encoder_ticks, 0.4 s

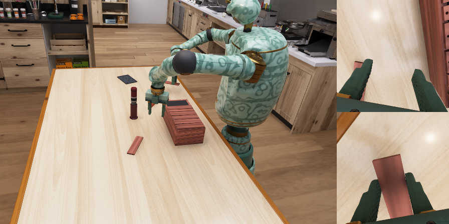R joints 81 66 -97 107 -124 82 -150, 422 -340 848, -2 5 -100, 20 98 5, 37. L joints 111 32 -129 103 -103 67 -49, 464 178 891, -1 0 -100, -99 11 1, 59. Torso joints 327. Base. Camera 312 1309 1575, 7 -86 -51, -99 -12 7
2964,2801,942,3264,639,2981,344,37,3309,2414,585,3225,878,2815,1490,59,327,0,0,2048

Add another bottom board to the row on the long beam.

3021,2710,896,3387,619,2998,218,34,3224,2441,597,3025,917,2803,1294,59,324,0,0,2048
